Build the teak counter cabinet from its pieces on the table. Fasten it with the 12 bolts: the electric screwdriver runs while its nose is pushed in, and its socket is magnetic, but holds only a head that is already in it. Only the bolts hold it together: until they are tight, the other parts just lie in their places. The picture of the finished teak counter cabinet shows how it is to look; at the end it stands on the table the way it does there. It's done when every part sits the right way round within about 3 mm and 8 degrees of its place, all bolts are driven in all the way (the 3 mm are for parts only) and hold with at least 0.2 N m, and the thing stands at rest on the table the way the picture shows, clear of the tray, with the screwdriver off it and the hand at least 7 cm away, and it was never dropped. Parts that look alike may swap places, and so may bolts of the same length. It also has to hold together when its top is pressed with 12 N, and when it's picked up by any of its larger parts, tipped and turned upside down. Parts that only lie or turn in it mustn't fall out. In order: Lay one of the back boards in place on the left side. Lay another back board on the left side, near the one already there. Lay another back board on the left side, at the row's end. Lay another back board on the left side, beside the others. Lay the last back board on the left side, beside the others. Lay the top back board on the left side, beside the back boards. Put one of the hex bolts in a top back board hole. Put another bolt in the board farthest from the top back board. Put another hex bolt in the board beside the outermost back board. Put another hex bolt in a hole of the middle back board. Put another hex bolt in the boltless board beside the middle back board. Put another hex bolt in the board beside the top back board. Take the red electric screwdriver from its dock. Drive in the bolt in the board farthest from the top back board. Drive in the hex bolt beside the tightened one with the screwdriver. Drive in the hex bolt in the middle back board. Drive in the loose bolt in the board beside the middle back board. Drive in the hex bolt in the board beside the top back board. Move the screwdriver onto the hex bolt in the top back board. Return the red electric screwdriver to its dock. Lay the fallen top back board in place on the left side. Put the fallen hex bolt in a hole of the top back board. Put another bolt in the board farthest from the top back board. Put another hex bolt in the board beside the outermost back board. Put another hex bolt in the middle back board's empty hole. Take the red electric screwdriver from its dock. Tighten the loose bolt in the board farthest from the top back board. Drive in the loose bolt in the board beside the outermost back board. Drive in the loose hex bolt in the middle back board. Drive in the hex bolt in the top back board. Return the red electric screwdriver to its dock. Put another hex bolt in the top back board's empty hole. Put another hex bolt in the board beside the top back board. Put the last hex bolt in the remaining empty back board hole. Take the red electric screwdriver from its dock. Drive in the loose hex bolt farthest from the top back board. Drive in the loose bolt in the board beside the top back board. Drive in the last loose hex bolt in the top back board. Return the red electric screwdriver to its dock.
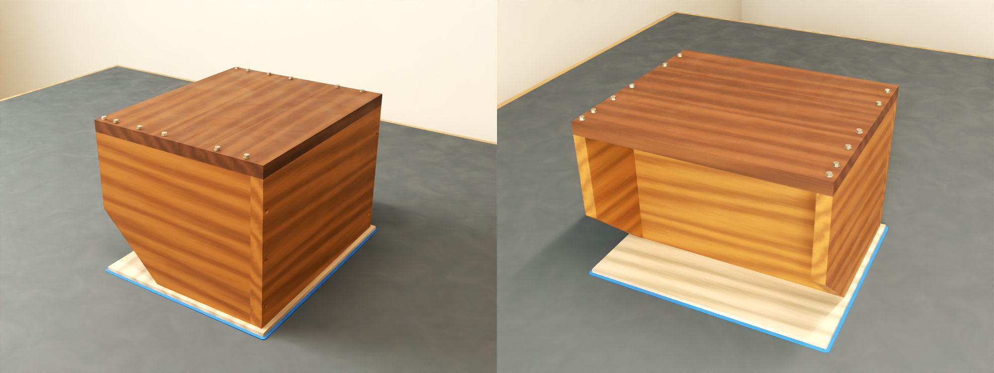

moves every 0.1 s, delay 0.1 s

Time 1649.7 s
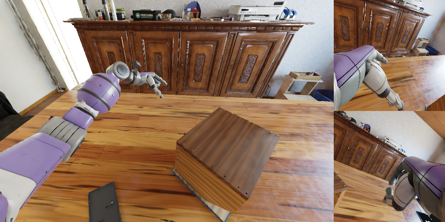C540 R622567304506585552530448580001t518535607i518559608m506543574r490540566e612571191 L496580392573567490483503402072t515512623i515395624m506456575r490460566e431570305 E520539

E502577
E502574
E501551
hold
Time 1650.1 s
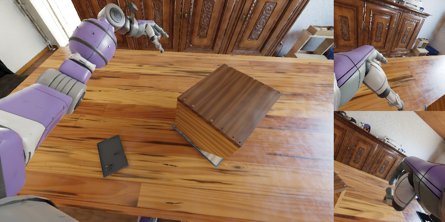C557 R622561306507585552530448580001t518535607i518559608m506543574r490540566e611565193 L497574395573567489482503402072t515512623i515395624m506456575r490460566e432564309 E521556

hold
hold
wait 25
Lt500493502i500502501
L503504495504499500500t500488502i500507502
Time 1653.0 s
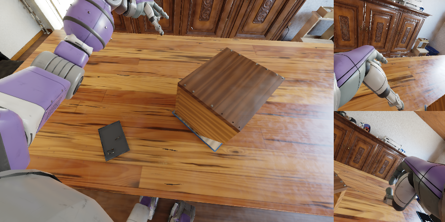C560 R622560307507585552530448580001t518535607i518559608m506543574r490540566e611564194 L497573396573567489482503402072t515512623i515395624m506456575r490460566e432562310 E521559

L506510490508498500500t500485500i500511501
L510517483513496501500t500489498i500512501
L514523476519494502500t500492493i500511495
L517529468522495503500t500491487i500512488
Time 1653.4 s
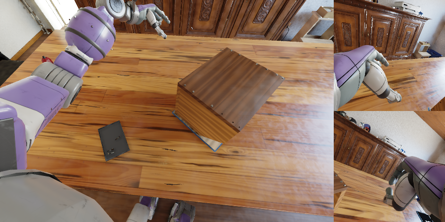C560 R622560307507585552530448580001t518535607i518559608m506543574r490540566e611564194 L500577392573568499486514402050t515497624i515406626m506456575r490460566e428569304 E521559

L518530464523496505500t501490485i501512483
L516530462521496508500t501490488i501510487
L511527465518497510500t501488494i501510494
L508530463517500513500t501490498i501510499
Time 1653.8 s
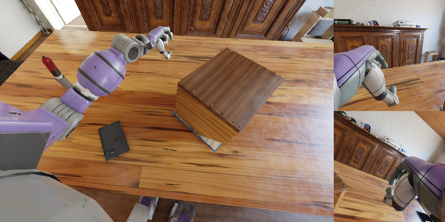C560 R622560307507585552530448580001t518535607i518559608m506543574r490540566e611564194 L506589378566570528490545411030t516484609i516423609m506456575r490460566e425585288 E521559

L505531461515502516500t501489500i501512500
L501528463512504517500t501493500i502512500
L498526464509507518500i501506500
L494524465507511519500t500496500i500505500
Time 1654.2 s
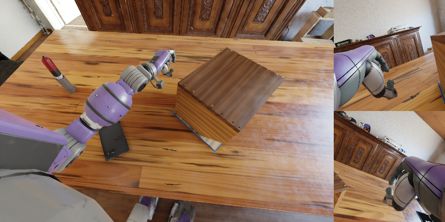C560 R622560307507585552530448580001t518535607i518559608m506543574r490540566e611564194 L508602363550575543476560424011t517472607i518436608m506456574r490460566e426595271 E521559

L491523466506513519500t500496500i500501500
L488521467504516518500t500501498i501507497m500500499r500500499
L487517470502517516500t501493495i503512493m500500497r500500497
L484515472501518516500t501487492i503516490m500500497
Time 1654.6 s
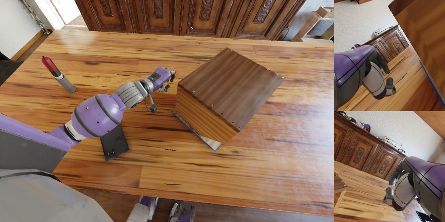C560 R622560307507585552530448580001t518535607i518559608m506543574r490540566e611564194 L504612347536583543446556437004t518468607i518441608m506456574r490460566e413589267 E521559

L482514472500521516500t502488494i502510494m500500497r500500497
L480513472499523516500t499504504i498490506m500500502r500500502
L479512475499522514500t499503502i498491505m500500502
L478510477498522513500t499504503
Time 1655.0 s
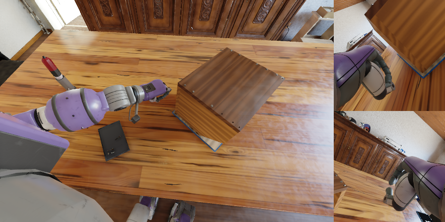C560 R622560307507585552530448580001t518535607i518559608m506543574r490540566e611564194 L496619334527590535418541459000t518462603i520449604m506457571r490460563e398571276 E521559

L479509479496521512500m500500501
L479508481496520511500m500500501
L479507483496520510500t500500501
L478506483496520509500
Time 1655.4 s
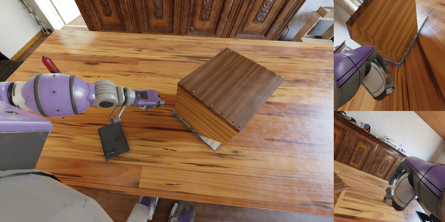C560 R622560307507585552530448580001t518535607i518559608m506543574r490540566e611564194 L487623324520595525404523487001t517465606i518441608m506456574r490460566e392552285 E521559

L479505483495521509500
L479505482493523509500
L478504481492525509500
L478504481492524508500
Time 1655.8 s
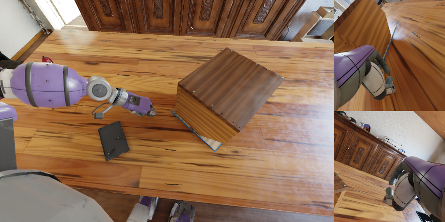C560 R622560307507585552530448580001t518535607i518559608m506543574r490540566e611564194 L477627316512598514402510517001t517465606i518441608m506456574r490460566e391545287 E521559

L477504482492523508500
L477503483491523508500
L477503484490523508500
L476503485489522507500
